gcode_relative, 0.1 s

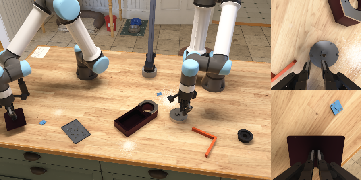R 569 -660 66, 0 0 -100, 79 61 0, 7. L 404 229 79, 0 -1 -100, -90 -44 0, 28. Camera 1408 142 1025, -76 -13 -64, -16 99 -1

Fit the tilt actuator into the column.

T1 G91 G1 X-4.3 Y20.8 Z3.6 A0.0 B-0.2 C3.6 S0.0
T2 G91 G1 X7.0 Y19.6 Z0.6 A0.1 B0.0 C-1.8 S27.7
